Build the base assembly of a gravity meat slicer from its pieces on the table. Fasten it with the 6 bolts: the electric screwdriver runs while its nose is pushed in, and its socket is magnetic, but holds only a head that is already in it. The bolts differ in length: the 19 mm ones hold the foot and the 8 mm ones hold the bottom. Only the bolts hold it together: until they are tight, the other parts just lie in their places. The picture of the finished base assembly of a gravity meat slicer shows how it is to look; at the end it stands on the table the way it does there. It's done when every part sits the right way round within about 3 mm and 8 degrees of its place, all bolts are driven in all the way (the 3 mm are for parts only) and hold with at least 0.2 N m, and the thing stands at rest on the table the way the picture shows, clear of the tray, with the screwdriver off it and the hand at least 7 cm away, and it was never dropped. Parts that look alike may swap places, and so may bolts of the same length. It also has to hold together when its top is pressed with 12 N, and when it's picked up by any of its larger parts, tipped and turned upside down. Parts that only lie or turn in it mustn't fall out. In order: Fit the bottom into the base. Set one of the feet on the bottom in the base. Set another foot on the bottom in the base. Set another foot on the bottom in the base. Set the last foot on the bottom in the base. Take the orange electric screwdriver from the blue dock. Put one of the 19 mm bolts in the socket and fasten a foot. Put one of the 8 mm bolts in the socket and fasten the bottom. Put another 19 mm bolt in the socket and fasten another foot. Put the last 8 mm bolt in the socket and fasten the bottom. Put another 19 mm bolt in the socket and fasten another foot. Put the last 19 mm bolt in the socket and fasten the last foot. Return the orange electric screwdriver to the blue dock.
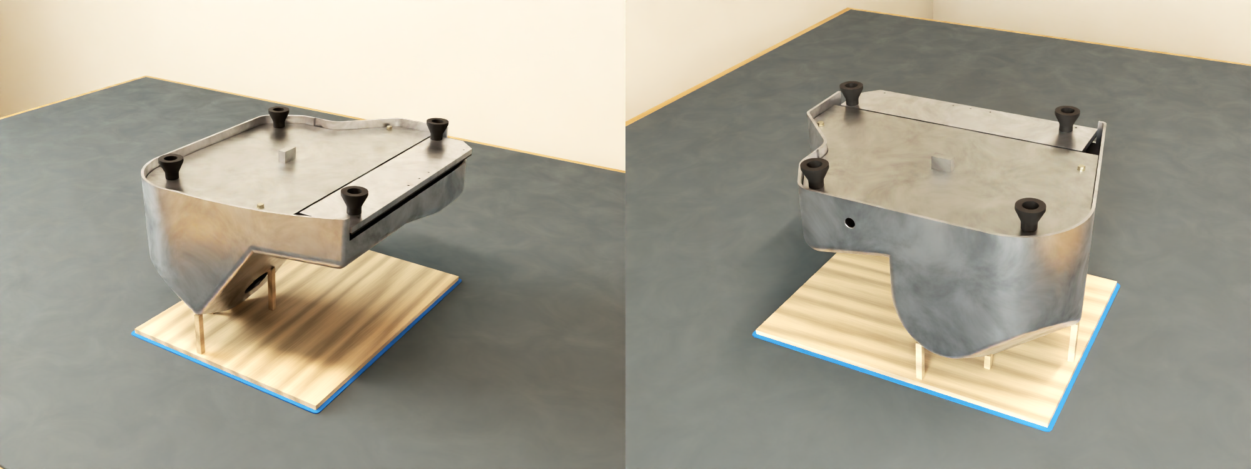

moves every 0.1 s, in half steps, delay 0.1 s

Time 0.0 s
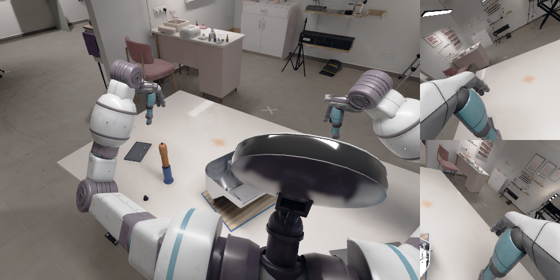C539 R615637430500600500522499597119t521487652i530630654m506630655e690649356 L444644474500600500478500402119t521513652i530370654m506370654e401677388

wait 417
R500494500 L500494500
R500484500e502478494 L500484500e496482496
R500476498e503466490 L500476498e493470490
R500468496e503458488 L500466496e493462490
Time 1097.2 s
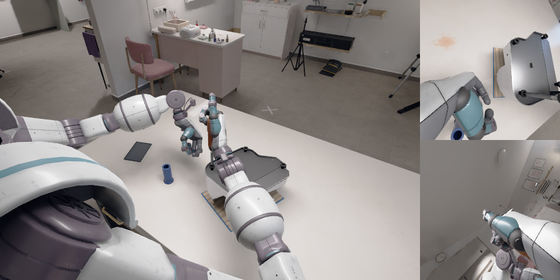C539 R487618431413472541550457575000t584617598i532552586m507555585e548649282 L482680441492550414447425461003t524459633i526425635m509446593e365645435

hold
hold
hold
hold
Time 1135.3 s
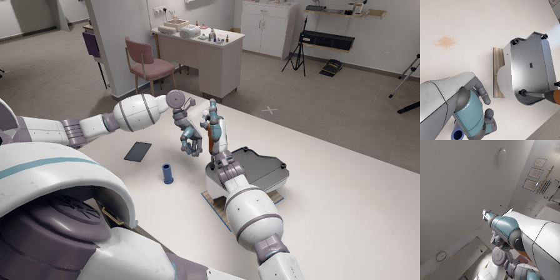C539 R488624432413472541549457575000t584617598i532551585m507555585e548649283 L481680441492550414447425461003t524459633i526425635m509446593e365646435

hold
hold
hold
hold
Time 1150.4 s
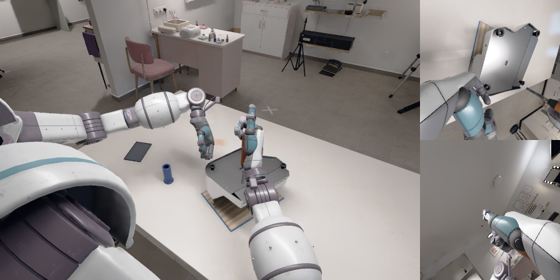C539 R518612404426472562567457560000t584617598i532551585m507554584e548641247 L497661424492505400474404497003t524459633i526425635m509446593e385640439

R515522485
R506520494500502500500
R502516498
R500512500
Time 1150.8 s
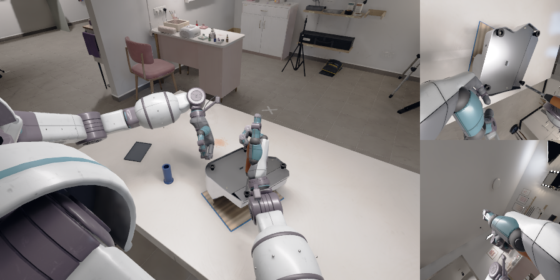C539 R521617402428472563568456558000t584617598i532551585m507554584e547640242 L497661424492505400474404497003t524459633i526425635m509446593e385640439

hold
hold
hold
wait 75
R500500500 L500500498502500500500
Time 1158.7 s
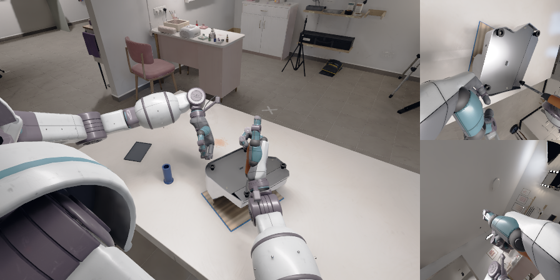C539 R521618402428471563568456558000t584617598i532551585m507554584e546641242 L497662424492505400474404497003t524459633i526425635m509446593e385640439

R500502500 L502498496506500496500
R502504500 L505494492509502491500
R502504500 L507492486515502489500
R502504500 L511492479523502485500
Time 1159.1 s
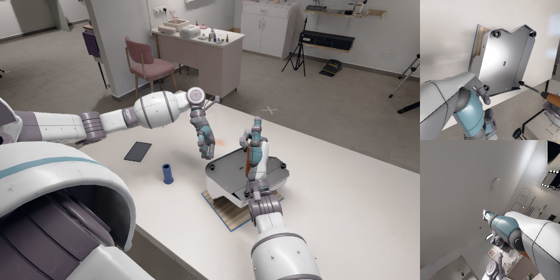C539 R522619402428471563568456558000t584617598i532551585m507554584e546641242 L497661423492509401471405494003t524459633i526425635m509446593e385640439

R502502498 L512492475531504480500
L514492471535502476500e474492508
R500500500 L516492467538500474500
L518496463542500473500
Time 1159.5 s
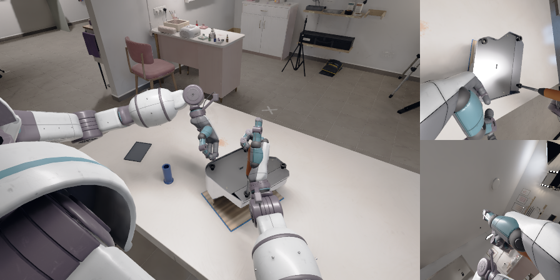C539 R522620401428471563568456558000t584617598i532551585m507554584e546641242 L501661417493535406455415472003t524459633i526425635m509446593e381639440

L520502461545498475500
L521504459545496475500
L521506459544494473500
L519508459544494473500
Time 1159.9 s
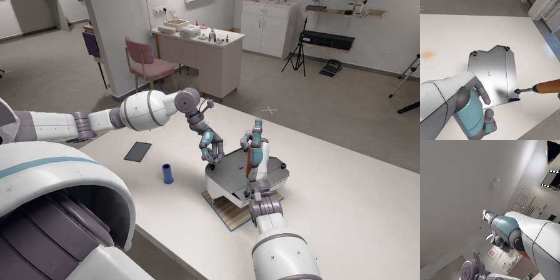C539 R522620402428471563568456558000t584617598i532551585m507554584e546641242 L506662410504564423442439446003t524459633i526425635m509446593e376639440

L518508461545494475500
L518508461545492477500
L517508459545492477500
L514506461543492479500
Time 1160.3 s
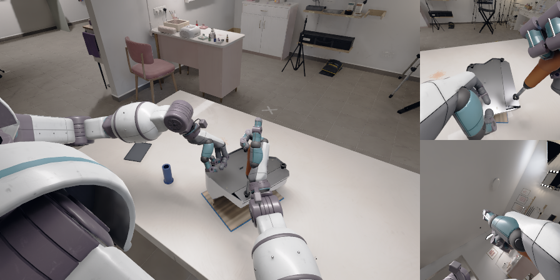C539 R522620402428471563568456558000t584617598i532551585m507554584e546641242 L511665402520584449437471428003t524459633i526425635m509446593e374643438

L512504467541492483500
L508504473535492486500
L507502480527494488500e513516487
L503502486522494493500
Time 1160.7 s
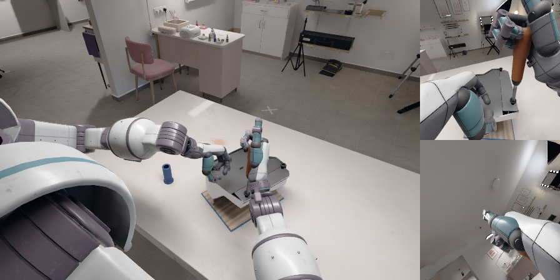C539 R522620401428471563568456558000t584617598i532551585m507554584e546641242 L514665397533591475439500421003t524459633i526425635m509446593e376648433

L503500490516496495500
L502500494
hold
L500500500500500500500
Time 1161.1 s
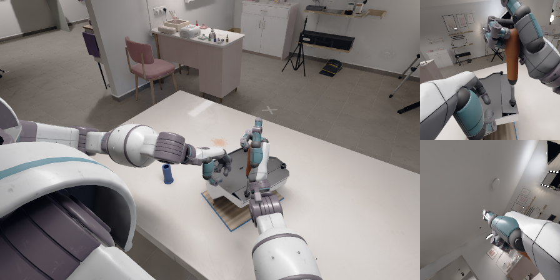C539 R522620402428471563568456558000t584617598i532551585m507554584e546641242 L514665396536592484441510420003t524459633i526425635m509446593e378650432

L500500500
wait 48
R498502500
R498506502
R498508502
R500508500
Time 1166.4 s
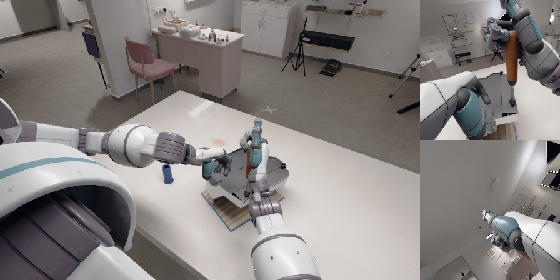C539 R522621402428471563568456558000t584617598i532551585m507554584e546641243 L514665396536592484441510420003t524459633i526425635m509446593e378650432

R500506500
R500504500
hold
hold
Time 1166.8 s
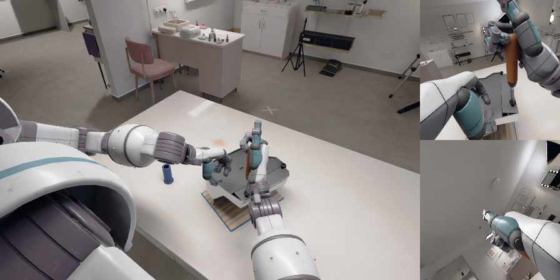C539 R522622402428472563568456558000t584617598i532551585m507554584e546642243 L514665396536592484441510420003t524459633i526425635m509446593e378650432

hold
hold
hold
L500500500
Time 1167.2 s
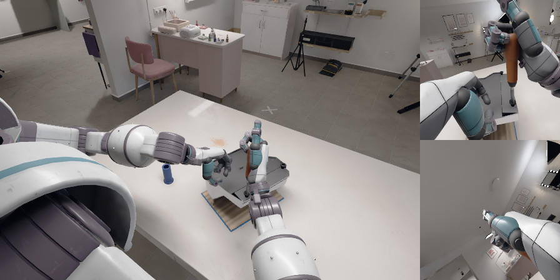C539 R522622402428472563568456559000t584617598i532551585m507555584e546641243 L514665396536592484441510420003t524459633i526425635m509446593e378650432

hold
hold
hold
hold
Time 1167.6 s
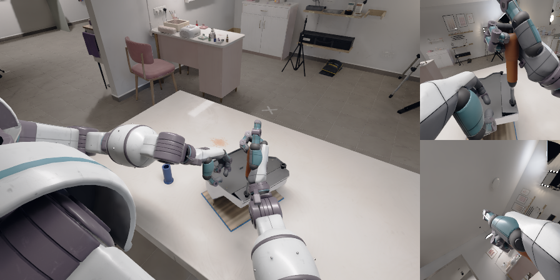C539 R522622402428472563568456559000t584617598i532551585m507555584e546641243 L514666396536592484441510420003t524459633i526425635m509446593e378650432

hold
hold
hold
hold
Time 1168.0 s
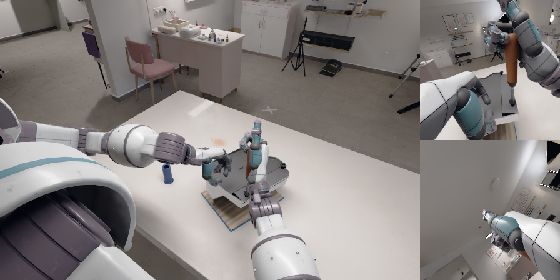C539 R522622402428472563568456559000t584617598i532551585m507555584e546641243 L514666396536592484441510420003t524459633i526425635m509446593e378650432

hold
hold
hold
hold
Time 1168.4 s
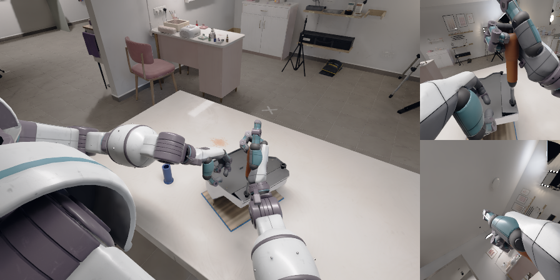C539 R522622402428472563568456559000t584617598i532551585m507555584e546641243 L514666396536592484441510420003t524459633i526425635m509446593e378650432

hold
R500502500
R500506500
hold
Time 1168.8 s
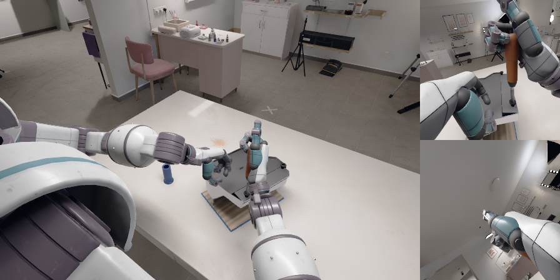C539 R522622402428472563568456559000t584617598i532551585m507555584e546641243 L514665396536592484441510420003t524459633i526425635m509446593e378650432

R500506500
R500506500
R502506500
R502506500
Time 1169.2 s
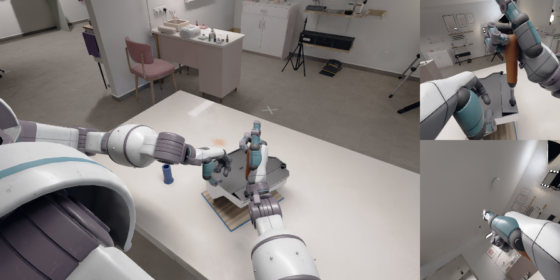C539 R522623402428473563568456559000t584617598i532551585m507555585e546641243 L514666396536592484441510420003t524459633i526425635m509446593e378650432

R502506500
hold
hold
R500506500
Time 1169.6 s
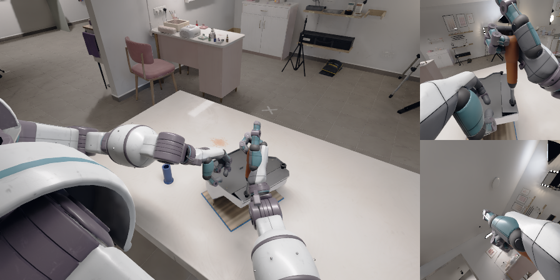C539 R522623402428473563568456559000t584617598i532551585m507555585e546641243 L514666395536592484441510420003t524459633i526425635m509446593e378650432

hold
R502506500i500501496
hold
R502508500
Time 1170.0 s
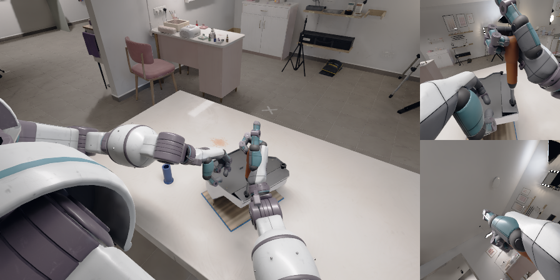C539 R522624402427473563568456559000t584617598i532551585m507554585e546641243 L514666396536592484441510420003t524459633i526425635m509446593e378650432

hold
hold
hold
hold
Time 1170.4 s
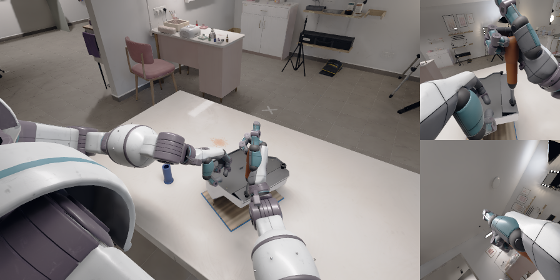C539 R522624402427474563568456559000t584617598i532551585m507554585e546641243 L514666395536592484441510420003t524459633i526425635m509446593e378650432

hold
hold
hold
hold
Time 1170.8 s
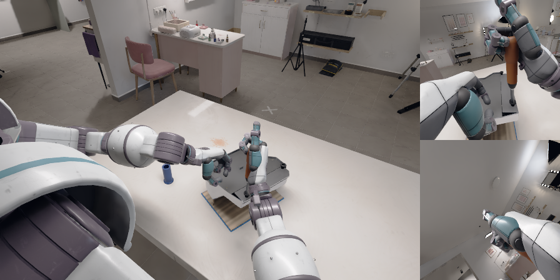C539 R522624402427474563568456559000t584617598i532551585m507554585e546641243 L514665395536592484441510420003t524459633i526425635m509446593e378650432

hold
hold
hold
hold
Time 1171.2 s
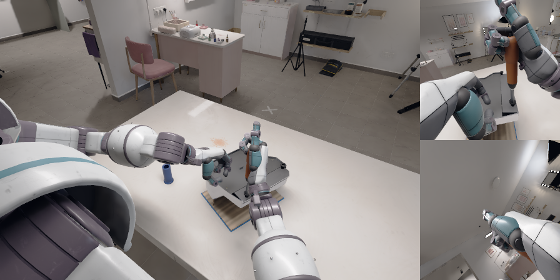C539 R522624402427474563568456559000t584617598i532551585m507554585e546641243 L514665395536592484441510420003t524459633i526425635m509446593e378650432

hold
hold
hold
hold
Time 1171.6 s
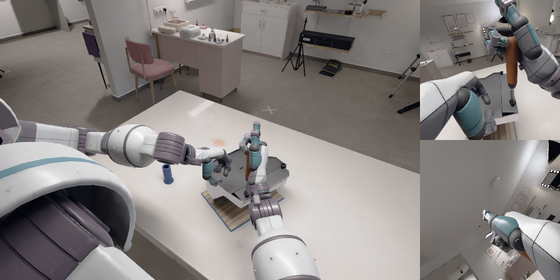C539 R522624402427474563568456559000t584617598i532551585m507554585e546641243 L514665396536592484441510420003t524459633i526425635m509446593e378650432

hold
hold
hold
hold
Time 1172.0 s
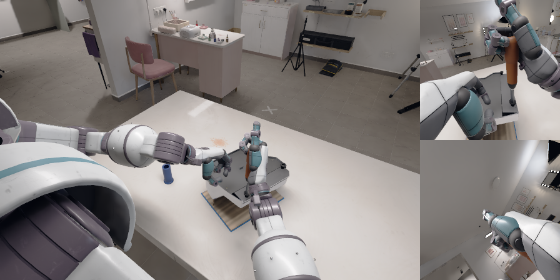C539 R522624402427474563568456559000t584617598i532551585m507554585e546641243 L514665395536592484441510420003t524459633i526425635m509446593e378650432

R502502500
R502496500
R502490500
R500482498
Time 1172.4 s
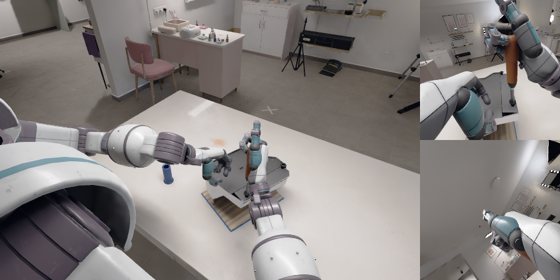C539 R522623402427473563568456559000t584617598i532551585m507554585e546641243 L514665396536592484441510420003t524459633i526425635m509446593e378650432

R500474498
R498466500
R498464500
R498466500
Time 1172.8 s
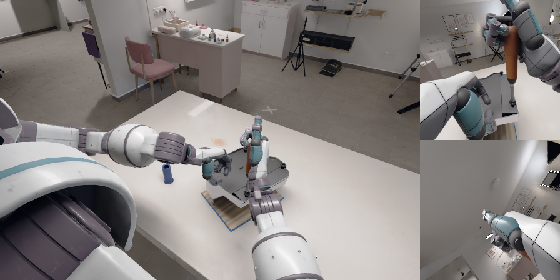C539 R522617402428472563568456559000t584617598i532551585m507554584e547641243 L514665396536592484441510420003t524459633i526425635m509446593e378650432

R500476500
R500486498
hold
hold
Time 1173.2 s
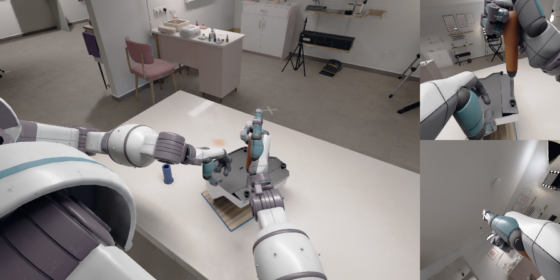C539 R522613402428472563568456559000t584617598i532551585m507554584e547640242 L514665396536592484441510420003t524459633i526425635m509446593e378650432

hold
hold
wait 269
L496496506500498500500
L493490514500496500500
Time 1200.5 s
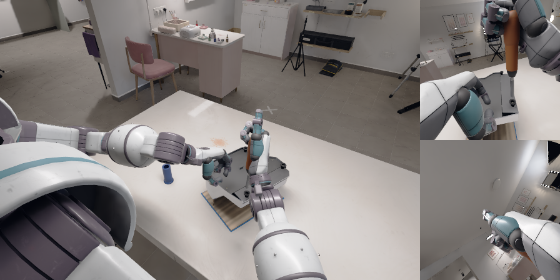C539 R522613402428471563568456558000t584617598i532551585m507554584e547640242 L514666396536592484441510420003t524459633i526425635m509446593e378650432

L490480525500492500500
R498498502 L486470533500490500500
R492498506500500500500 L479462545500488500500e485478519
R485496511502500504500 L472454560502484500500
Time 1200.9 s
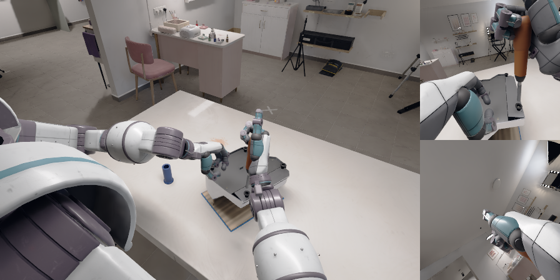C539 R522613402428471563568456558000t584617598i532551585m507554584e547640242 L512661401537592486445510417003t524459633i526425635m509446593e377649433

R473494518504500506500 L466448572502480500500
R462492526504500508500 L463446576500480500500e474468526
R450492535507502510500 L459448581500482500500
R438494542507502512500 L459448585500482502500
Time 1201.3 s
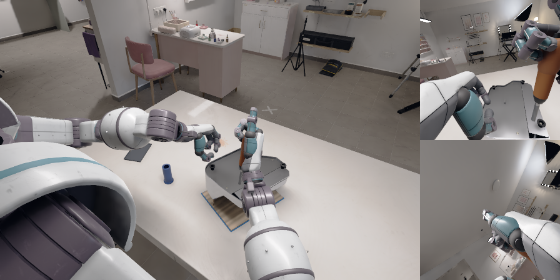C539 R516612405429466562570458557000t584617598i532551585m507554584e543647247 L505651415539592492457510410003t524459633i526425635m509446593e371643438

R427500549507500510500 L457454585500484502500e463464522
R419500555506500508500 L455458587500484500500
R415506557504502506500 L453464589500486500500
R413512557 L450468591500488500500e445462517
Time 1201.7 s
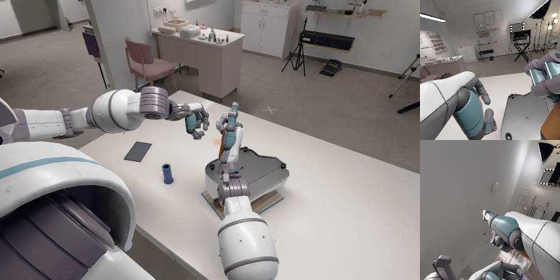C539 R502611416433457560574460554000t584617598i532551585m507554584e530663261 L496641434540592496468510406003t524459633i526425635m509446593e362635443

R415512555 L449466589502488500500
R417514555 L449468589502488500500
R419516555 L451474587500488500500e448464507
R417518557498502496500 L451478589500490500500
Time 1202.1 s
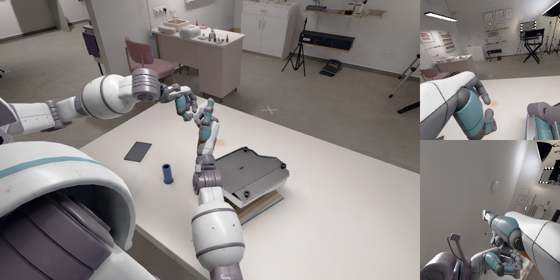C539 R483614428434455560575461553000t584617598i532551585m507554584e515676275 L485634454540592500477510403003t524459633i526425635m509446593e350628445

R417516557 L450480591500492500500
R415518555 L448488591500494500500
R417520555496500496500 L448494591502496500500e442468498
R419522553494500494500 L448500591502496500500
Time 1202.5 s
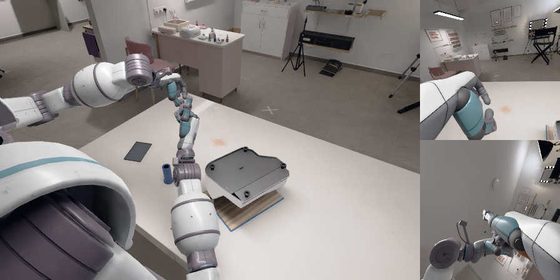C539 R465618440434456561575460553000t584617598i532551585m507554584e500682288 L474630473539592502483509402003t524459633i526425635m509446593e339621446

R425526551493500490500 L448502593
R429532546493502488500 L448504591
R438538542491502489500 L451504585
R448544533489500487500 L455504577e466478494
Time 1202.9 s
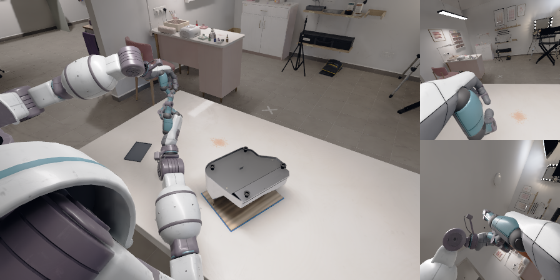C539 R449624451432461562573458553000t584617598i532551585m507554584e489684299 L463630493539592503484510402003t524459633i526425635m509446593e328615444

R461544524491500487500 L462502564
R473542518491500489500 L469500552
R485538513494500492500 L480502535
R492528506496500494500 L485500523
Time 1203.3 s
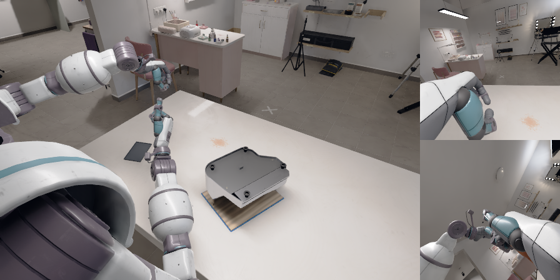C539 R439634458430470564570455556000t584617598i532551585m507554584e485685302 L454631508539592503484510402003t524459633i526425635m509446593e322612443

R498520502 L493502512
R500512500
hold
R500500500
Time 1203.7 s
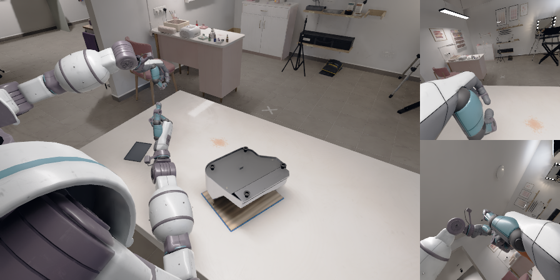C539 R438639458429473565569455556000t584617598i532551585m507554584e486685303 L452631511539592503484510402003t524459633i526425635m509446593e321611443

hold
hold
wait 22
R500502500
R500504500
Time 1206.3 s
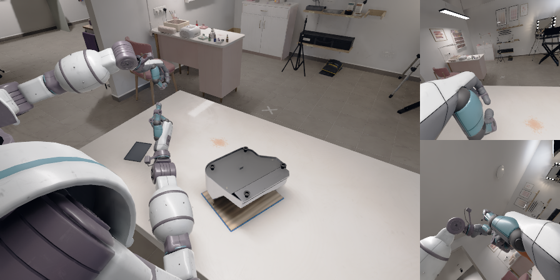C539 R438639458429473565569455556000t584617598i532551585m507554584e486685303 L452631511539592503484510402003t524459633i526425635m509446593e321611443

R500512500
R500520500
R500528500
R500532500
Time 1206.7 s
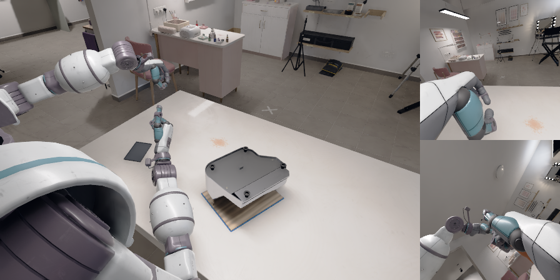C539 R438643458429473565569455556000t584617598i532551585m507554584e487684302 L452631511539592503484510402003t524459633i526425635m509446593e321611443

R500538500
R498542500
R498544500
R498544500
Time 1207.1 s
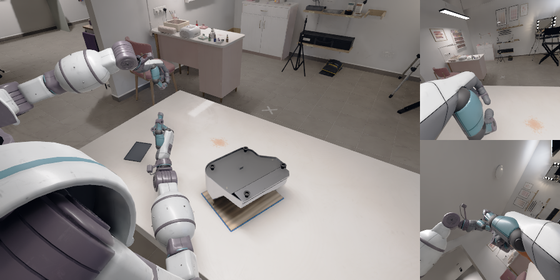C539 R438651458429472565569454556000t584617598i532551585m507554584e488684302 L452631511539592503484510402003t524459633i526425635m509446593e321611443

R500540500
R500532500
R500524500
R500516500
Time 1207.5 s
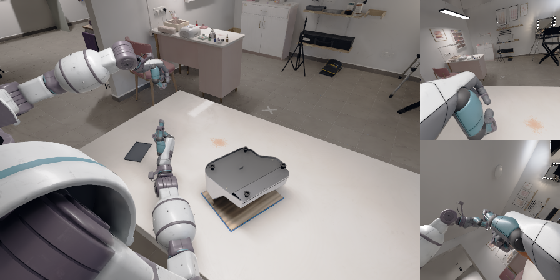C539 R438660458429472565569454556000t584617598i532551585m507554584e489684303 L452631511539592503484510402003t524459633i526425635m509446593e321611443

R500506500
hold
hold
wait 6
R500502500
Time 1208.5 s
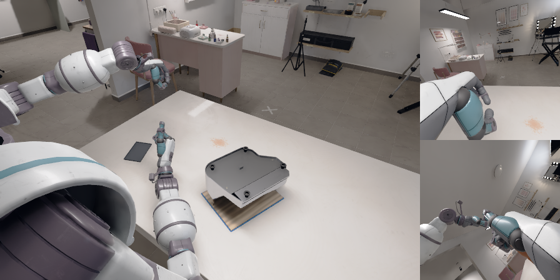C539 R438661458429473565569455556000t584617598i532551585m507554584e489684303 L452631511539592503484510402003t524459633i526425635m509446593e321611443

R500506500
R500508500
R500508502
R500508502
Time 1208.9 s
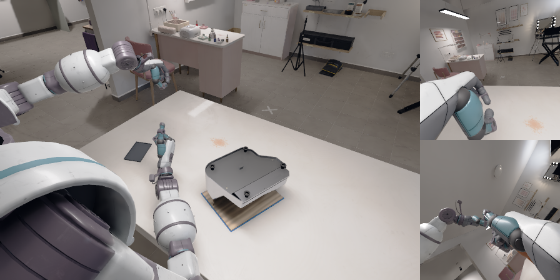C539 R438662458429473565569455556000t584617598i532551585m507554584e489684303 L452631511539592503484510402003t524459633i526425635m509446593e321611443

R498508500
R498508500
R500508500
R500508500
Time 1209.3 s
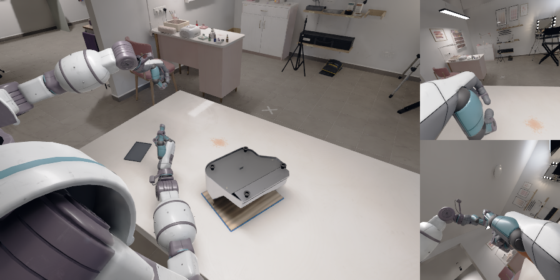C539 R438665459429473565569455556000t584617598i532551585m507554584e489684304 L452631511539592503484510402003t524459633i526425635m509446593e321611443

R500510500
R500498500
hold
R502498500
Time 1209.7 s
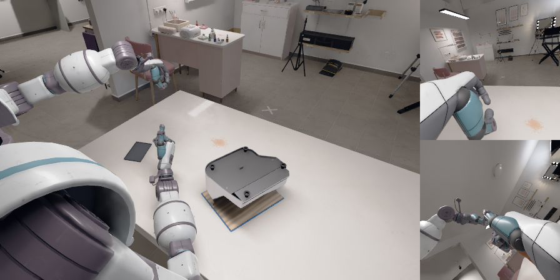C539 R438665459429474565569455557000t584617598i532551585m507554585e489684303 L452631511539592503484510402003t524459633i526425635m509446593e321611443

hold
hold
hold
hold
